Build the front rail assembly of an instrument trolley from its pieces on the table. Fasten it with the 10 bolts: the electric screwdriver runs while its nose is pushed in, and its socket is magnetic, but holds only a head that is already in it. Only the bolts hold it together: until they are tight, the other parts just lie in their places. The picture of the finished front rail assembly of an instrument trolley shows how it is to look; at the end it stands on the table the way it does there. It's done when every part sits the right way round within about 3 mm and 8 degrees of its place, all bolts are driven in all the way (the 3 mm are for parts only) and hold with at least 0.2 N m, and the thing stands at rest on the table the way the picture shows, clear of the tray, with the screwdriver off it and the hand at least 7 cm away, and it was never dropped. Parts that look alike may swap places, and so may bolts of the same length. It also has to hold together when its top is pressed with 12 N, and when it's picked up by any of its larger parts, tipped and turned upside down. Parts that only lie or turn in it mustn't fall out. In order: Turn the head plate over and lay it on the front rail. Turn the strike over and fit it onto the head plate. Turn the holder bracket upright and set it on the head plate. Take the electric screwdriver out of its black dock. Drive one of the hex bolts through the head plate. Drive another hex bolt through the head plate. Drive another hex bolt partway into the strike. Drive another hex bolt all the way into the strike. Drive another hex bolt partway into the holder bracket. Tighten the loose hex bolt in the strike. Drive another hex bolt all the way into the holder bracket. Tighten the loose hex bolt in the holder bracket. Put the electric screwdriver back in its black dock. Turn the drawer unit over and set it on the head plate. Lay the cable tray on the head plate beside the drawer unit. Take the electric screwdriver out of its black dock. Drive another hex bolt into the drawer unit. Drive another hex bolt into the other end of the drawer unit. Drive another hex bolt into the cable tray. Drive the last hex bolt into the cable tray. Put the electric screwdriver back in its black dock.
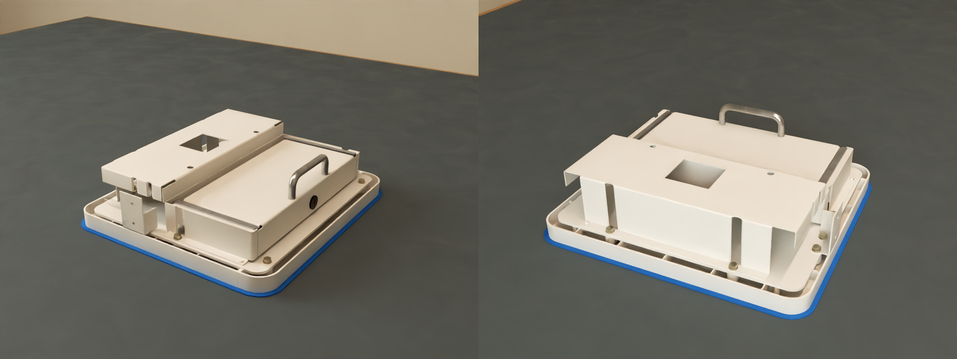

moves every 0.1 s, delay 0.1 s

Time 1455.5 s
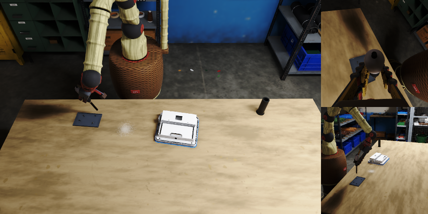C548 R401732480461582542543476587029e446606529

R468500512492517517500
R475504509493514514500
R486511505496508509500
R496514502498503504500
R501509500
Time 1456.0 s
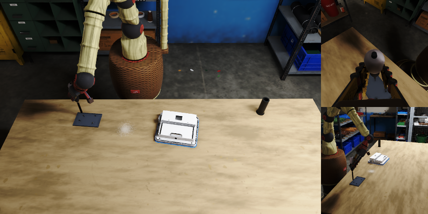C548 R387735484453577543566498575029e442608529

hold
R501497501
hold
hold
hold
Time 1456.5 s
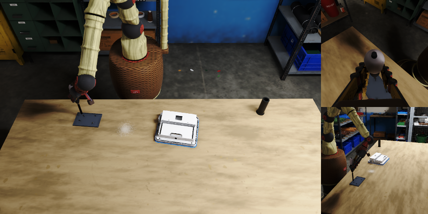C548 R387737484453577543566499575029e442609528

hold
hold
hold
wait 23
R501500501
R502503501
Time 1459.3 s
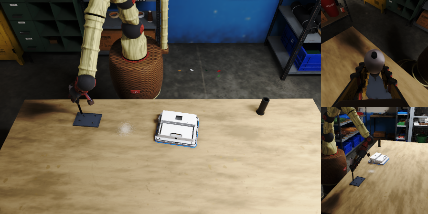C548 R387737484453577543566499575029e441609528

R502504502
R502503502
R502502501
R502501501
R501501501
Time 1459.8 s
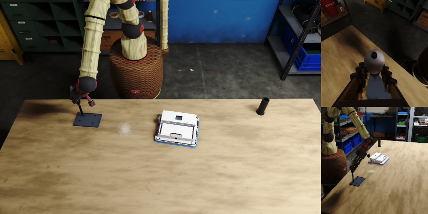C548 R388740484453577543566499575029e441611526

R500500501
R500500501
R501498501
hold
hold
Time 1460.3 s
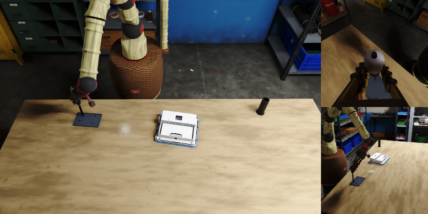C548 R388740484453577543566499575029e441611526

hold
hold
hold
hold
R501498501
R503498500
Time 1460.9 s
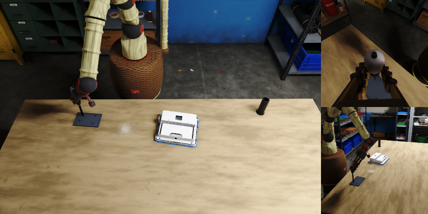C548 R388740484453577543566499575029e441611526

R507498500500501500500
R512498499500502500500
R515498499500502500500
R516499499500502500500
R516499499500503500500
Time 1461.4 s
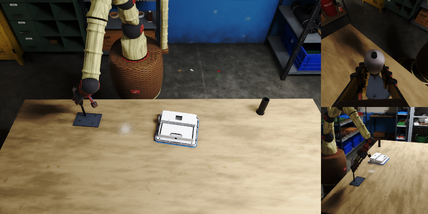C548 R392741484454577544568499574029e443611525

R516499499500503500500
R516499499500502500500
R516499498500502500500
R515499496500503500500
R512499493500503500500
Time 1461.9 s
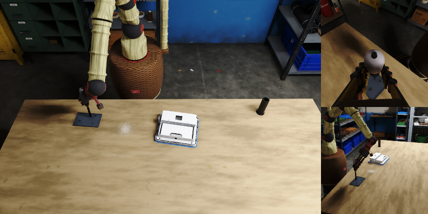C548 R401741483455577546571499571029e446612524

R510499490500503499500
R508499487499502499500
R506498487499502500500
R506498487499502500500
R506499487500503500500
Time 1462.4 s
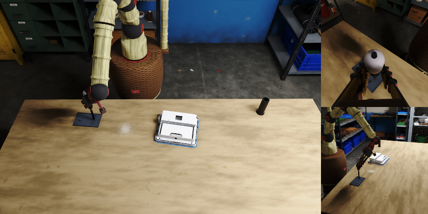C548 R406741477457577548574499567029e448614519

R506498487500503500500
R506498487
R506499488499502500500
R505498491
R504499495
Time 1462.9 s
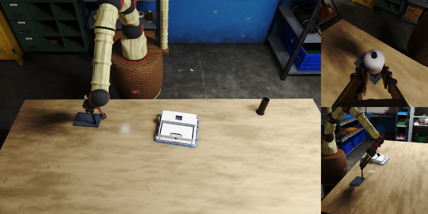C548 R409741469459577550577500564029e449618515

R503499497
R503498497
R502498498
hold
hold
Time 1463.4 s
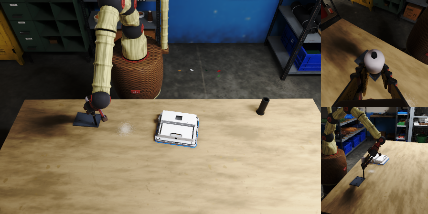C548 R411741467460576550577499563029e450619513

hold
hold
Re500507500
hold
R500498500499500500500
R500498500
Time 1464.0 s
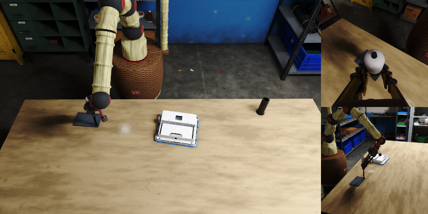C548 R411741467460576550577499563029e450621514

hold
hold
hold
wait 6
R500498501
R500494501
